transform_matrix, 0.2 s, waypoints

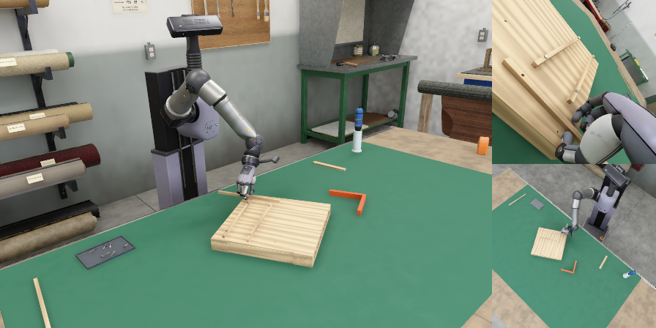R 497 -252 37, 0 0 -100, 18 -98 0, 9, tips 15 24 91, 15 55 92, 5 36 62, -9 34 55. Base. Camera 1242 -1239 654, -56 74 -37, 81 59 -4
matrix: 0.983 0.182 0.000 0.497 0.182 -0.983 -0.005 -0.252 -0.001 0.005 -1.000 0.037; gripper: 0.009; thumb: 0.015 0.024 0.091; index: 0.015 0.055 0.092; middle: 0.005 0.036 0.062; ring: -0.009 0.034 0.055
base: 0.000 0.000 0.000

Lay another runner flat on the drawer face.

matrix: 0.983 0.182 0.000 0.497 0.182 -0.983 -0.005 -0.252 0.000 0.005 -1.000 0.036; gripper: 0.006; thumb: 0.015 0.027 0.089; index: 0.015 0.052 0.090; middle: 0.005 0.037 0.062; ring: -0.009 0.034 0.054
